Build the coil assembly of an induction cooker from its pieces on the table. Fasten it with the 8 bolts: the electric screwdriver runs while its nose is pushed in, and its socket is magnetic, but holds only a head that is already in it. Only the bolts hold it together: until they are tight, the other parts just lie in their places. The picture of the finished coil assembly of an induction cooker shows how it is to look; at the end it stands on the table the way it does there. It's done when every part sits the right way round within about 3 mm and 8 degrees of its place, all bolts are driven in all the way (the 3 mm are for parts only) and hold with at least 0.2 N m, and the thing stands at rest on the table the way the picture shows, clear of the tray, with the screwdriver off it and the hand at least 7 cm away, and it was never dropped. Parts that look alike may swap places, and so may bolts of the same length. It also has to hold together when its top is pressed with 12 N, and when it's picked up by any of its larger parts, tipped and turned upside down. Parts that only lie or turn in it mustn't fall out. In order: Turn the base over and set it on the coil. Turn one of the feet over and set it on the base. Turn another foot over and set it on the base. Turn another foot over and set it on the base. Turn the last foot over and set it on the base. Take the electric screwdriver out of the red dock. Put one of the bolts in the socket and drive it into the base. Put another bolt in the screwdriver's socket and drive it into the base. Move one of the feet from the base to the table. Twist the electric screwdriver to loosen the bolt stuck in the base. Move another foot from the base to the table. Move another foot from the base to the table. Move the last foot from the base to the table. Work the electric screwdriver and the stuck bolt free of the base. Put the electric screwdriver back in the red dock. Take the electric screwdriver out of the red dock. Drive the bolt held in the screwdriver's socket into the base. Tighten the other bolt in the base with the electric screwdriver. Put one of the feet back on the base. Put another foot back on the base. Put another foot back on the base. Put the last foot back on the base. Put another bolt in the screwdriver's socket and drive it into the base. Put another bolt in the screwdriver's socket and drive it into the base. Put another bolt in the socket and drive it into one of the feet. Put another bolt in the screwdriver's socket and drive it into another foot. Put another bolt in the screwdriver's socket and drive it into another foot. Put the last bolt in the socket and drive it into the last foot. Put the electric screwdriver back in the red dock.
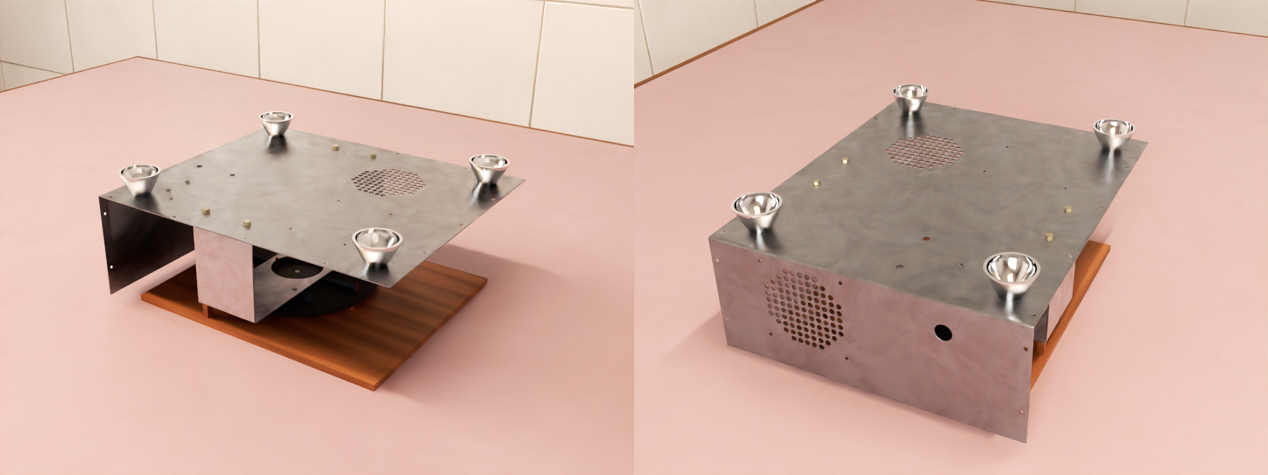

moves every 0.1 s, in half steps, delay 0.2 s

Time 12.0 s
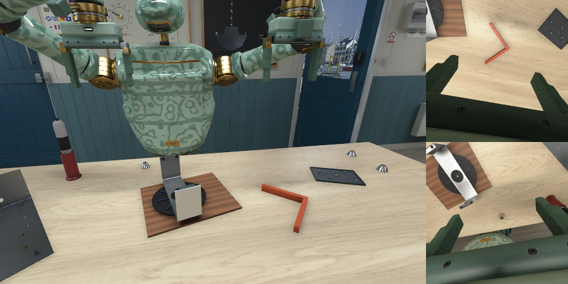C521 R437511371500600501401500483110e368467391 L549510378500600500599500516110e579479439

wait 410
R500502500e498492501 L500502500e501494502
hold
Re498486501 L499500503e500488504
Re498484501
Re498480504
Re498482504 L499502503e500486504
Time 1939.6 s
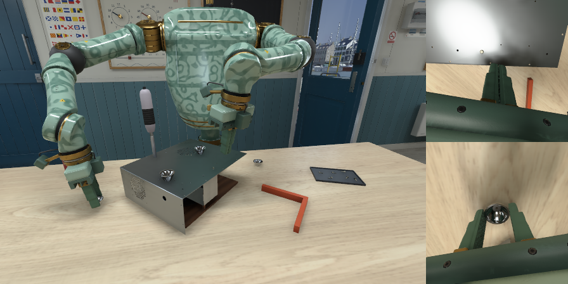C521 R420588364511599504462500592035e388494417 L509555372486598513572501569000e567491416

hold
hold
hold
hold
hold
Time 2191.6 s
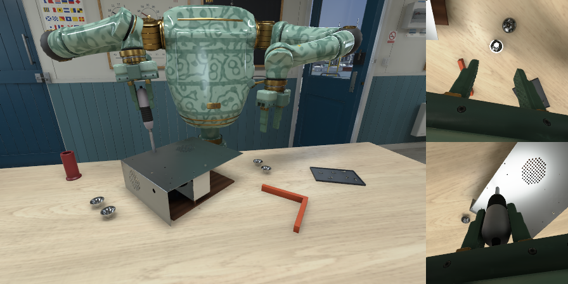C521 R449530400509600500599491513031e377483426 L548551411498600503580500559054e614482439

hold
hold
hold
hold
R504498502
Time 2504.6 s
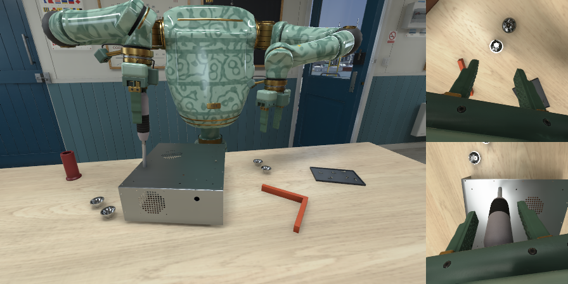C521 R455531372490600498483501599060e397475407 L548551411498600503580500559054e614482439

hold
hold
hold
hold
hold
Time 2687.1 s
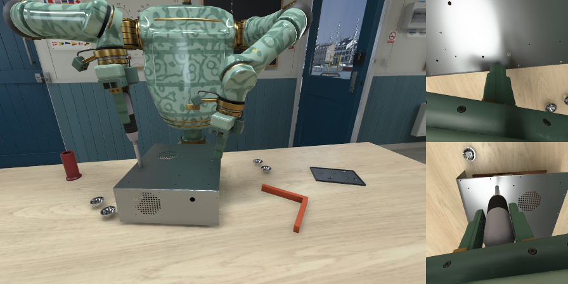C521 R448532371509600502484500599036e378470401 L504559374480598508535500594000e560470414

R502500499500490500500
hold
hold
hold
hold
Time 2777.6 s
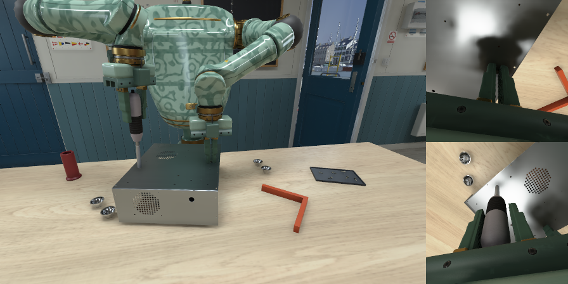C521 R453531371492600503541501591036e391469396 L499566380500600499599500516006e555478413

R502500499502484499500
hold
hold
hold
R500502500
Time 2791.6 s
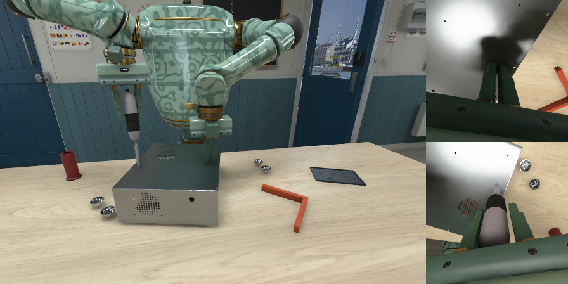C521 R449532374505600493414500449036e380457401 L499566380500600499599500516006e555478413

hold
hold
hold
hold
hold
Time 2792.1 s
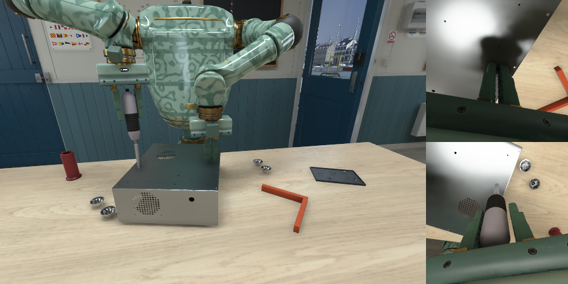C521 R449531374505600493414500449036e380457401 L499566380500600500599500516006e555478413

hold
hold
hold
hold
hold
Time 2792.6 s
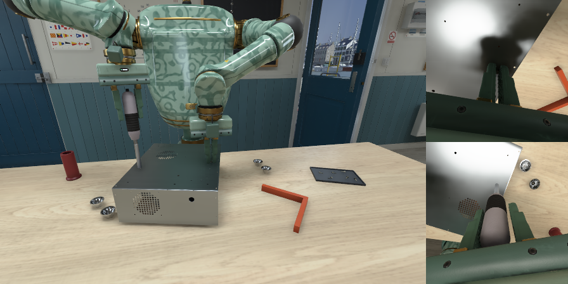C521 R449531374505600493414500449036e380457401 L499566380500600499599500516006e555478413

hold
hold
hold
hold
hold
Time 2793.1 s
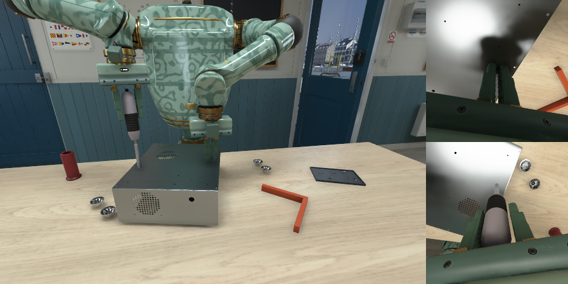C521 R449531374505600493414500449036e380457401 L499566380500600499599500516006e555478413

hold
hold
hold
hold
hold
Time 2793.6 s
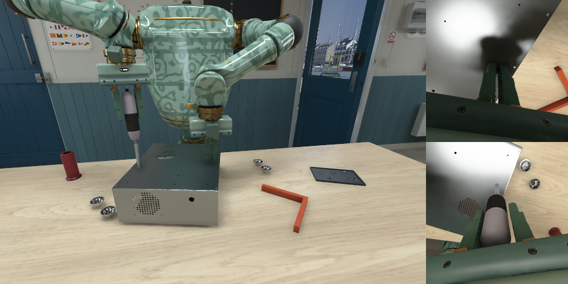C521 R449531374505600493414500449036e380457401 L499566380500600499599500516006e555478413

hold
hold
hold
hold
hold
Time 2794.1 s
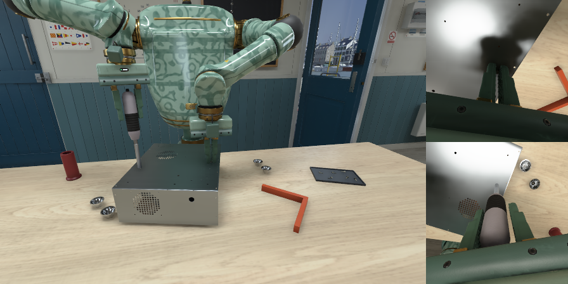C521 R449531374505600493414500449036e380457401 L499566380500600499599500516006e555478413

hold
hold
hold
hold
hold
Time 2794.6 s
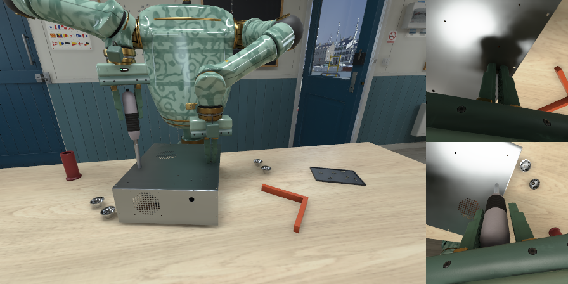C521 R449531374505600493414500449036e380457401 L499566380500600499599500516006e555478413

hold
hold
hold
hold
R502502499500504500518
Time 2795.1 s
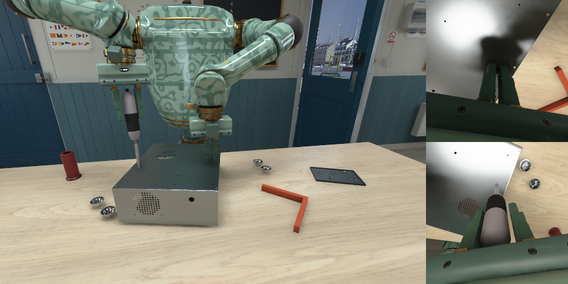C521 R449531374505600493414500449036e380457401 L499566380500600499599500516006e555478413

R502502499500518500500
R502500499502532499500
R503500501501536497500
R500502500501536497500
R500502500502536496500
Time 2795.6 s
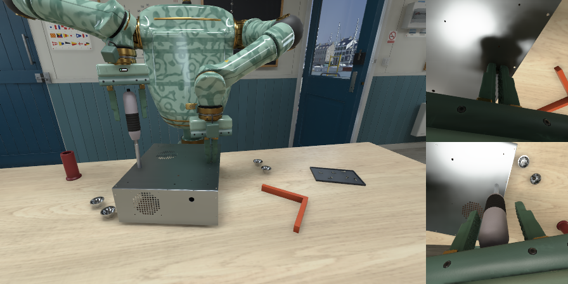C521 R449532375504600492404501471054e381458401 L499566380500600499599500516006e555478413

R502502499502536496500
R502500499501536497500
R502500499501536497500
R502500499501536497500
R502500499501536497500
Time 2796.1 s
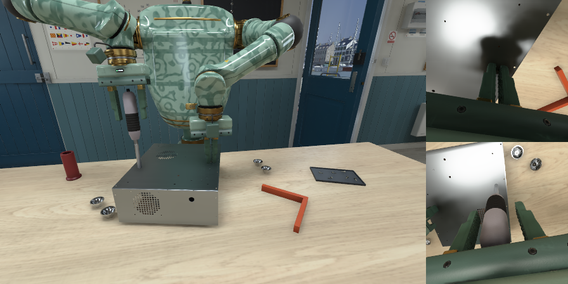C521 R449532375504600492400505505054e380460401 L499566380500600499599500516006e555478413

R502500499502536496500
R502500499502536496500
R502500499501534497500
R502500499501534497500
R502500499501536497500
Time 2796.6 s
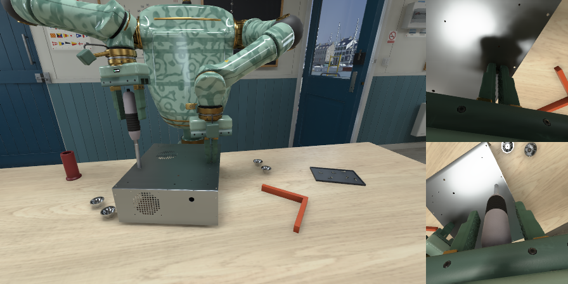C521 R449532375504600492407507536054e380462401 L499566380500600499599500516006e555478413

R502500499501536497500
R502500499502536496500
R500500500502536496500
R500500500501536497500
R500500500501536497500
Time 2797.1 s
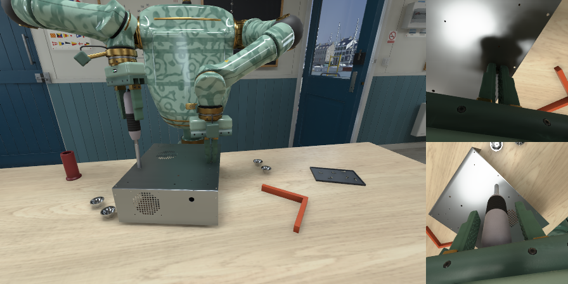C521 R449532375505600492425509566054e379463401 L499566380500600500599500516006e555478413

R502500499502536496500
R502500499502536496500
R501502497502536496500
R501502497501534497500
R501500497501536497500
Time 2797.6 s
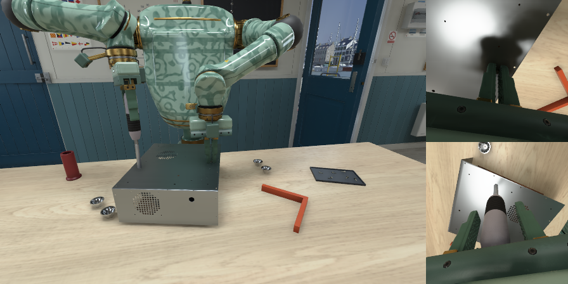C521 R449532375505600492453509588054e379466401 L499566380500600499599500516006e555478413

R502500499502536496500
R502502499502536496500
R502500499501536497500
R502498499501536497500
R500500500502534496500
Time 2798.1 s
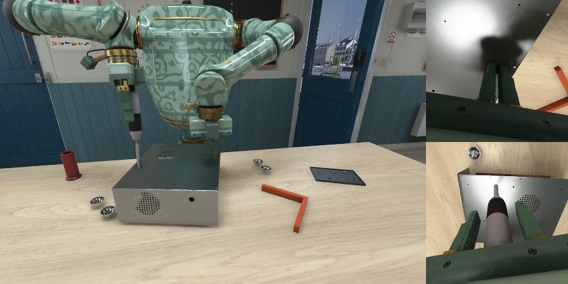C521 R449532374505600491490509599054e379468401 L499566380500600499599500516006e555478413

R500500500502534496500
R499500498501536497500
R499502498501536497500
R502502499502536496500
R502500499502536496500
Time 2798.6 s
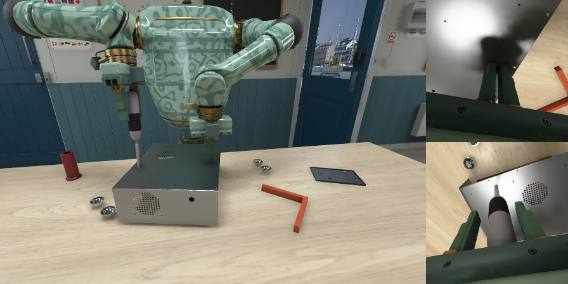C521 R449532374505599491524507597054e378470402 L499566380500600499599500516006e555478413

R502500499502536496500
R503500501501534497500
R500500500501534497500
R500500500502536496500
R500500500502536496500
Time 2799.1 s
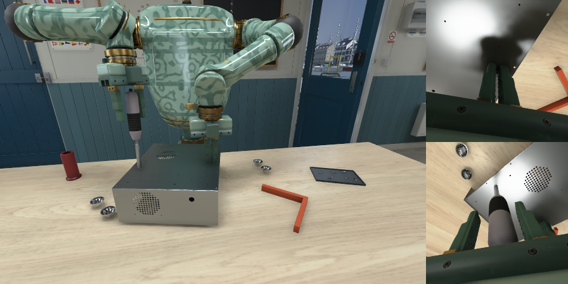C521 R449532375505599491556504583054e378472402 L499566380500600499599500516006e555478413

R501500497501536497500
R502500496501534497500
R501500497502534496500
R500500500502536496500
R500500500502536499500
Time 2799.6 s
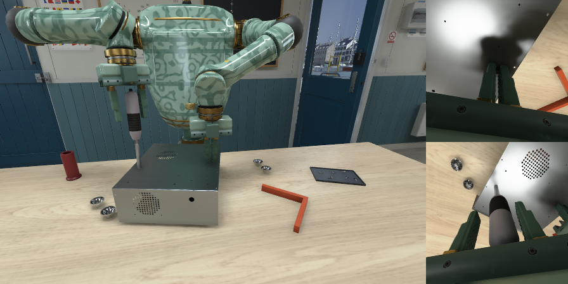C521 R449532374506599491579501562054e377474402 L499566380500600499599500516006e555478413

R502500499502530499500
R502500499501516497500
hold
R500500500500500500500
hold
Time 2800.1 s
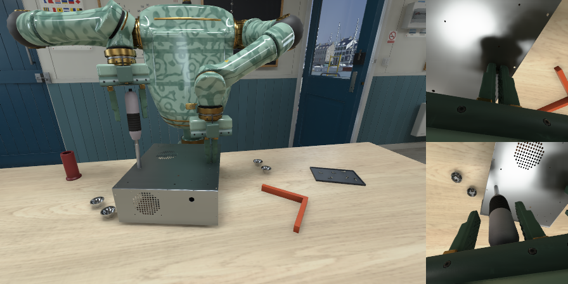C521 R449532374506599491590499543054e377476402 L499566380500600500599500516006e555478413

hold
hold
hold
R501500497500500500482
hold
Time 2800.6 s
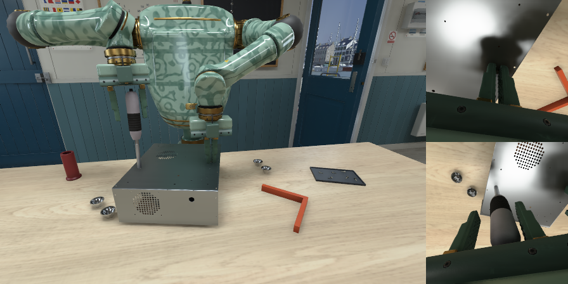C521 R449532374506599491590499543054e377476402 L499566380500600499599500516006e555478413

R502500499
hold
hold
hold
hold
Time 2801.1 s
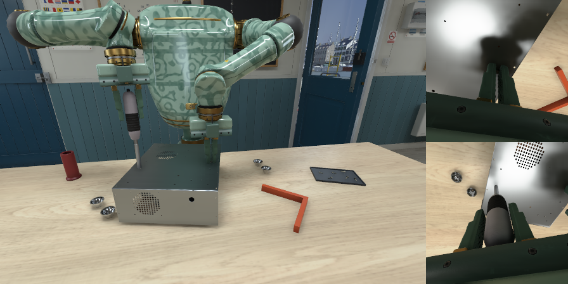C521 R449532374506599491590499543036e377476402 L499566380500600499599500516006e555478413

hold
hold
hold
hold
hold
